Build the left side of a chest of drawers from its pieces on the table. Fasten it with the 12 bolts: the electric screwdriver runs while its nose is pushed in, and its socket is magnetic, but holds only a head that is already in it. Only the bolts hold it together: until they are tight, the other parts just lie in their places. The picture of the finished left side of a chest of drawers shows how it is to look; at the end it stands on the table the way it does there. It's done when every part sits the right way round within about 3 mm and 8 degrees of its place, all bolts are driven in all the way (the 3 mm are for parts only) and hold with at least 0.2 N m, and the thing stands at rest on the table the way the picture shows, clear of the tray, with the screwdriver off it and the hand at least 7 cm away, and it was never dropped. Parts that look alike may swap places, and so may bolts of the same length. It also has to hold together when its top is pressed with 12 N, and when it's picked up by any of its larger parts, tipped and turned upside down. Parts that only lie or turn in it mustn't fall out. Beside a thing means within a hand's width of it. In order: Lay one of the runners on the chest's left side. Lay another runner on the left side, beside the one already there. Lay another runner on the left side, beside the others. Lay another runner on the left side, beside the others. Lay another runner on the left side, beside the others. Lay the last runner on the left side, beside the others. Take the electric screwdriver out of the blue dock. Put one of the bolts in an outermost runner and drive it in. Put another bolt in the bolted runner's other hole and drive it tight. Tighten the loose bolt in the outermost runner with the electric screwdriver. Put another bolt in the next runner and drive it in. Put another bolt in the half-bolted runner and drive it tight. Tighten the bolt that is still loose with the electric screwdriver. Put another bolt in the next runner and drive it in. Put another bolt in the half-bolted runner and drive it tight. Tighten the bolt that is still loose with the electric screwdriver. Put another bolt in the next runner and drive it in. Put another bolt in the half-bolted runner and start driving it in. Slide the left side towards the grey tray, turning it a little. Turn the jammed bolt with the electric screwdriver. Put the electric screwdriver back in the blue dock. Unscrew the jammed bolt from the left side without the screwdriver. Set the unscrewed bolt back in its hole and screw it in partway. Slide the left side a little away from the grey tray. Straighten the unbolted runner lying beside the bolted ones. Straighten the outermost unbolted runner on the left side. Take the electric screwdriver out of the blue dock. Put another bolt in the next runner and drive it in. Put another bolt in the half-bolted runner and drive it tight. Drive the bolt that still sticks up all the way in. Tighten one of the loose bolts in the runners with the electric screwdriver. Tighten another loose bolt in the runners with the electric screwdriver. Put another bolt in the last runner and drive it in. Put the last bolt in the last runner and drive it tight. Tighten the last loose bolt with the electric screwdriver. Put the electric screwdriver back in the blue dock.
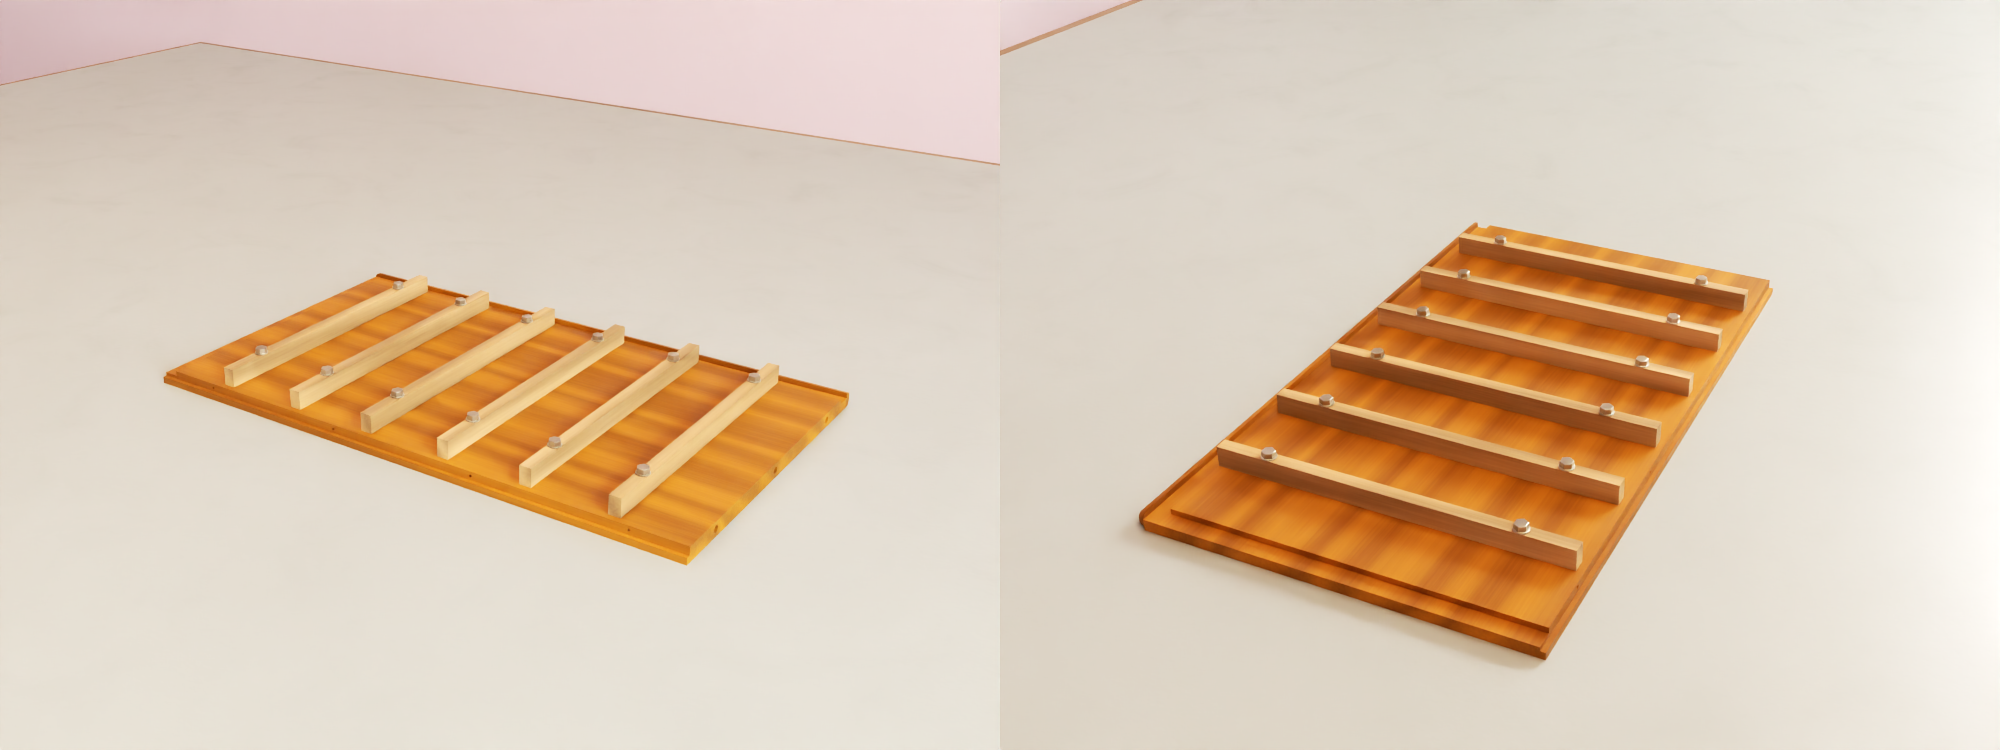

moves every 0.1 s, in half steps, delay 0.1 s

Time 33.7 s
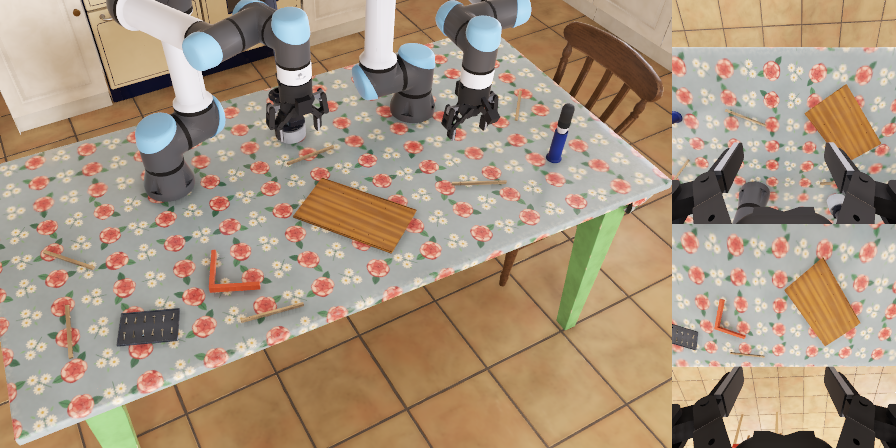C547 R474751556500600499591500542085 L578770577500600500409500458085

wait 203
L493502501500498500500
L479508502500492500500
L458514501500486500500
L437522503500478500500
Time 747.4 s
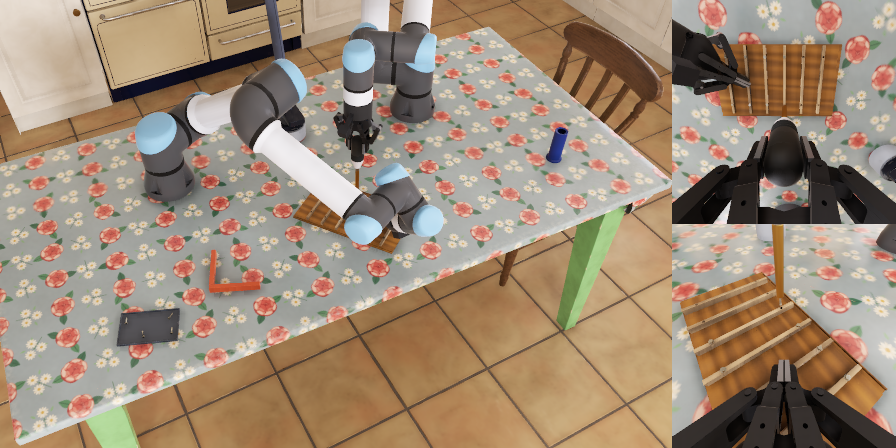C547 R524839572464564567588501547000 L510796596500600499411501545035

hold
hold
hold
hold
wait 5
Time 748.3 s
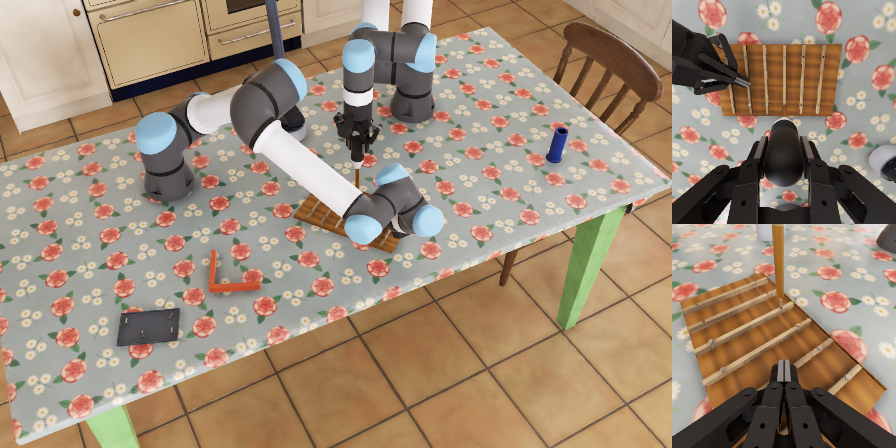C547 R524839572464564567588501547000 L510796596500600499411501545035

hold
hold
hold
hold
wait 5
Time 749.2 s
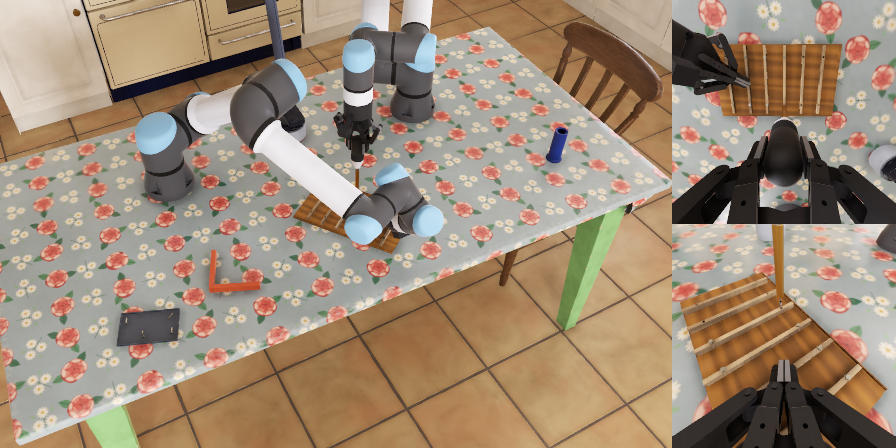C547 R524839572464564567588501547000 L510796596500600499411501545035

hold
hold
hold
hold
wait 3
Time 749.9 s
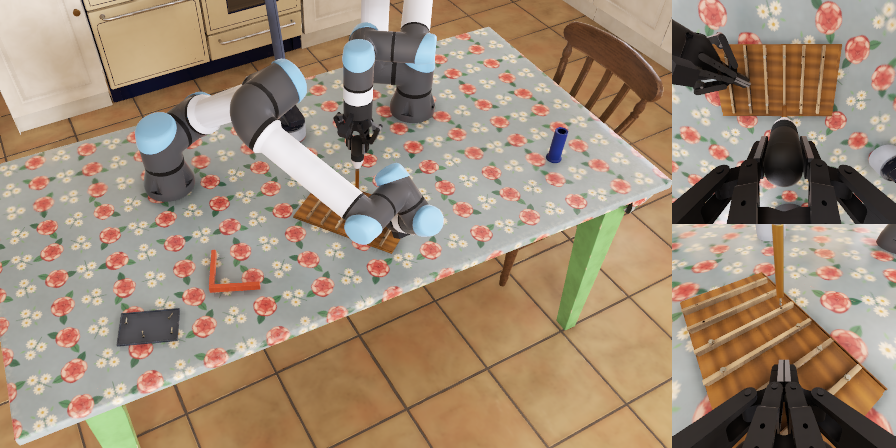C547 R524839572464564567588501547000 L510796596500600499411501545035

hold
hold
hold
hold
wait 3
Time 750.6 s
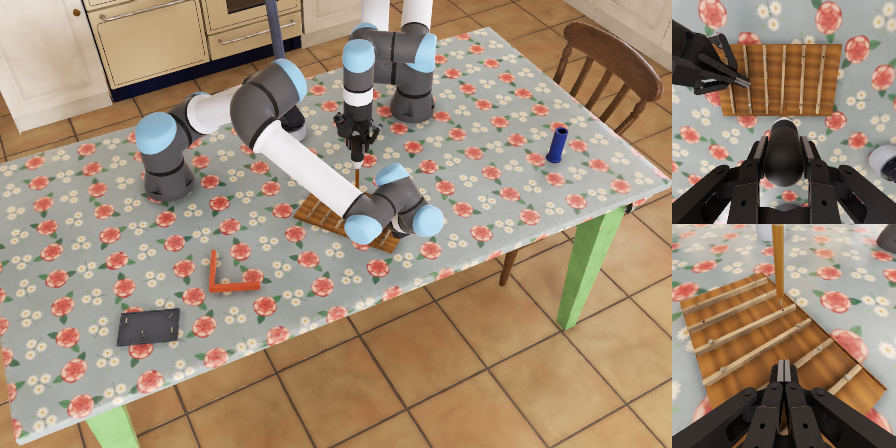C547 R524839572464564567588501547000 L510796596500600499411501545035

hold
hold
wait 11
L502502501
L502504501
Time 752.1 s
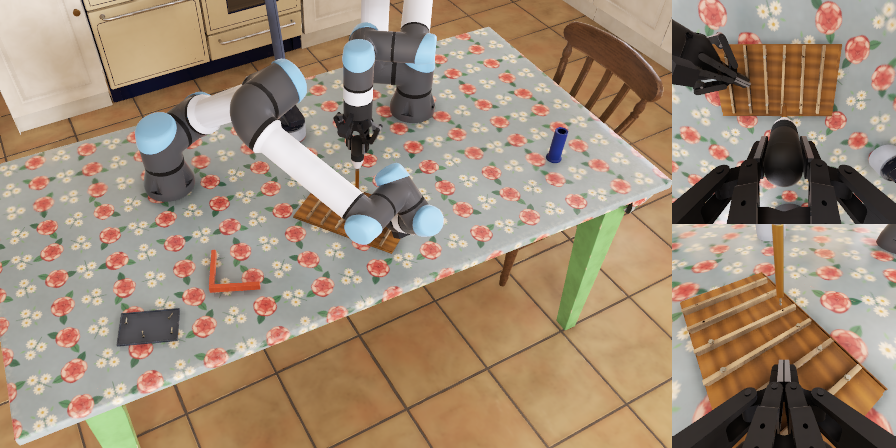C547 R524839572464564567588501547000 L510796596500600499411501545035

L503504499
L500504500
L500502500
L500502500
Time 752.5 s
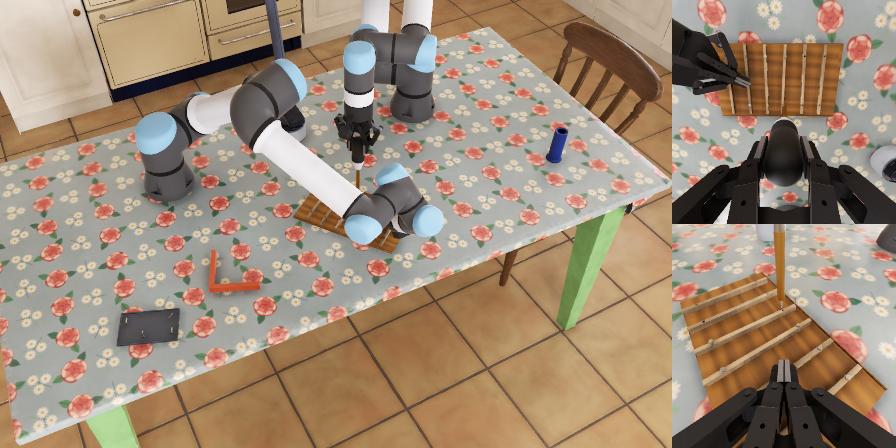C547 R524839572464564567588501547000 L510797596500600499411501545035

L500502500
L500504500
L500504500
L500504500
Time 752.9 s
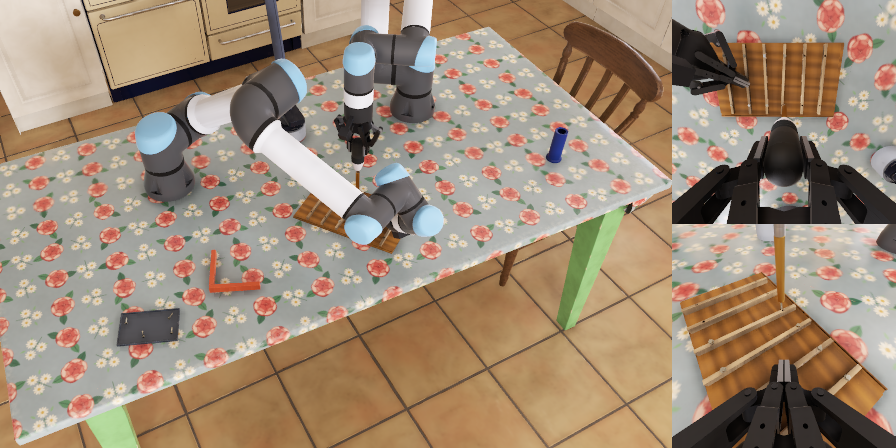C547 R524839572464564567588501547000 L510798597500600499411501545035

L501504498
L501504498
L500502500
L499502502
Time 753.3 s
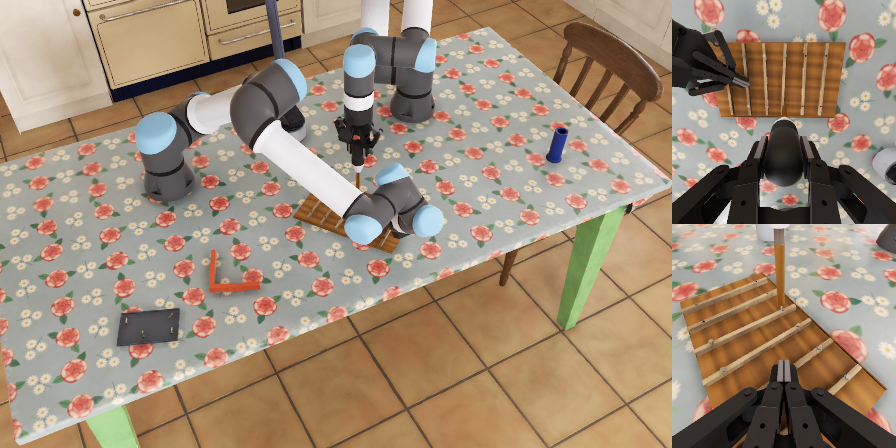C547 R524839572464564567588501547000 L510799596500600499411501545035

hold
L500500500
L501500498
L503502497
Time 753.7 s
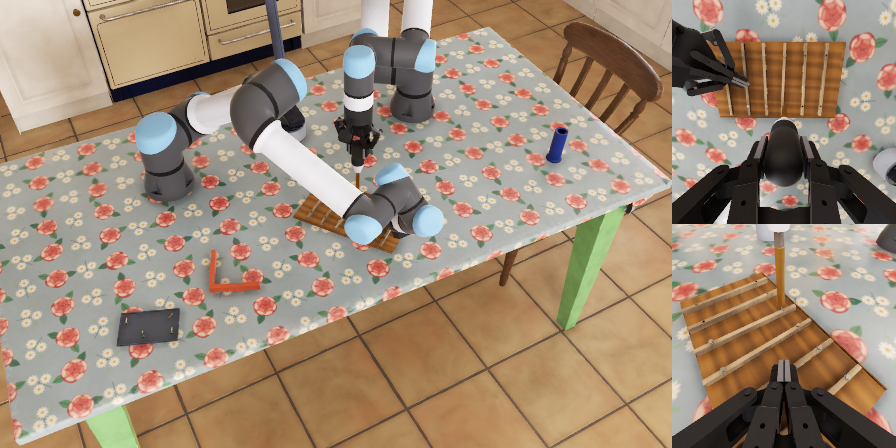C547 R524839572464564567588501547000 L510800596500600499411501546035

L503502499
L501502503
L500500504
hold
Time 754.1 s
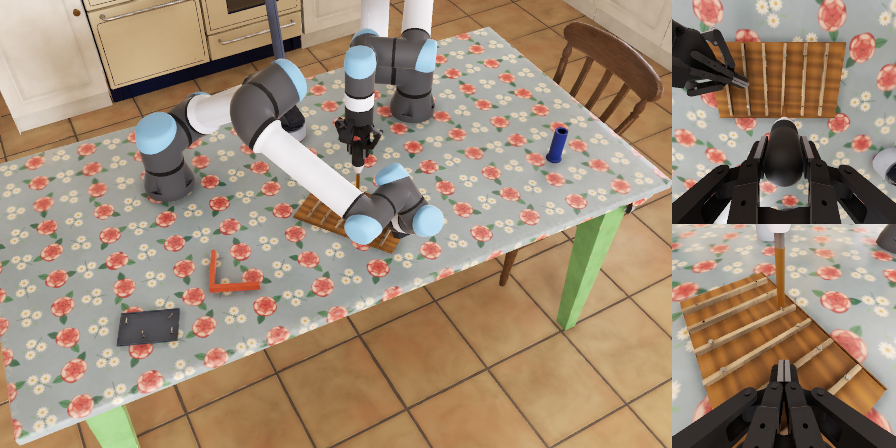C547 R524839572464564567588501547000 L510800596500600499411500545035

L499500502
L497500501
L496500498
hold
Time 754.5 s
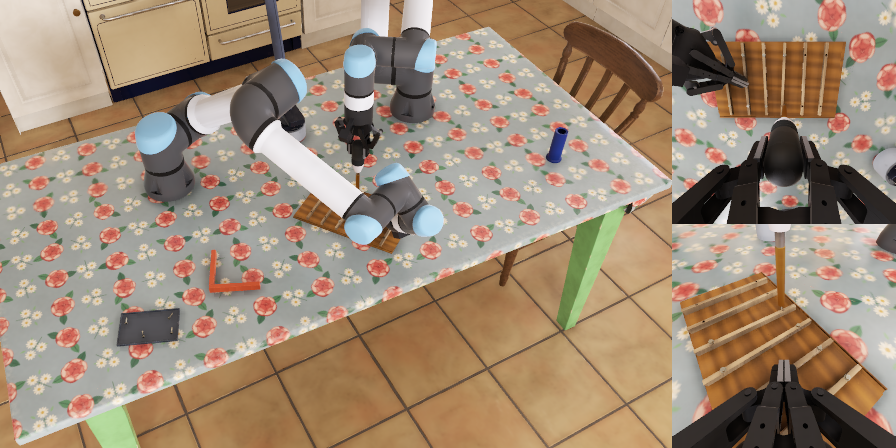C547 R524839572464564567588501547000 L510800597500600498411501545035

L499500497500500500500
L502500496
hold
L503500499
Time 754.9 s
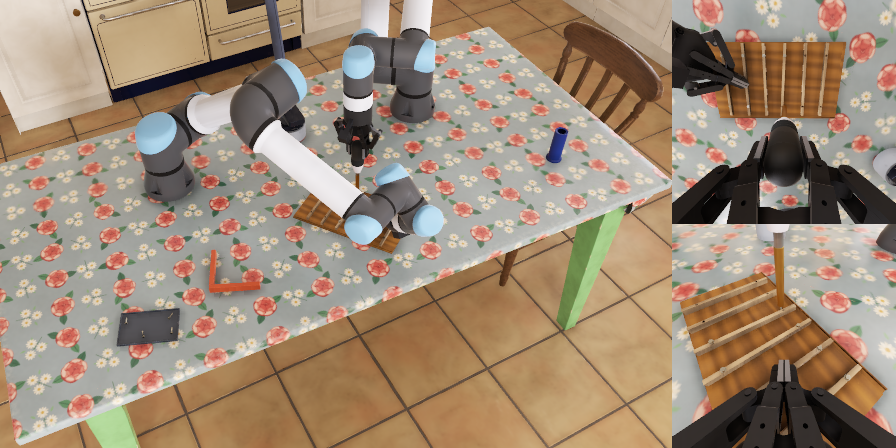C547 R524839572464564567588501547000 L510800596500600499411501546035

L502500501
L499500502
L499500502
hold
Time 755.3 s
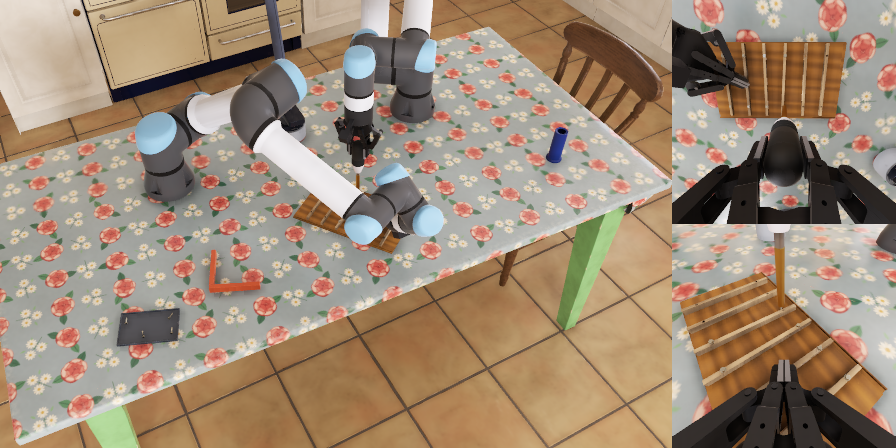C547 R524839572464564567588501547000 L510800596500600498411501545035

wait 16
L500502500
L500506500
L500508500
hold
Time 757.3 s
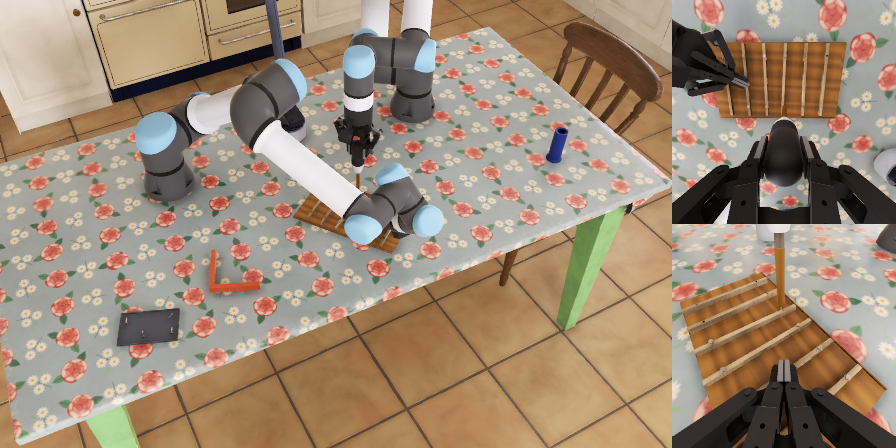C547 R524839572464564567588501547000 L510800596500600498411501546035

L500506500
L500508500
hold
L500508500
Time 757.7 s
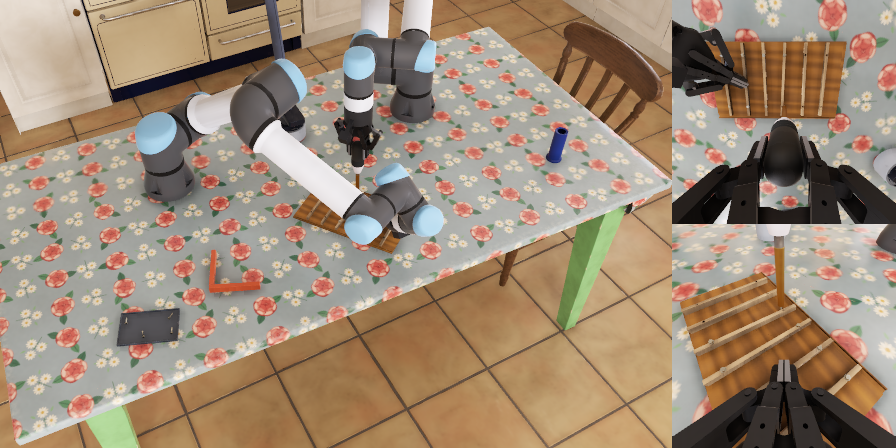C547 R524839572464564567588501547000 L510801596500600499411501545035

hold
hold
L502508501
hold
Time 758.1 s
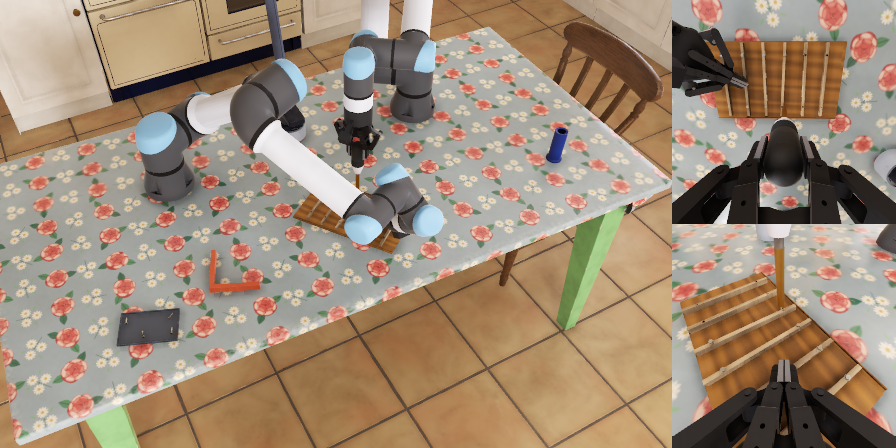C547 R524839572464564567588501547000 L510801596500600499411501546035

L500508500
hold
hold
L500508500
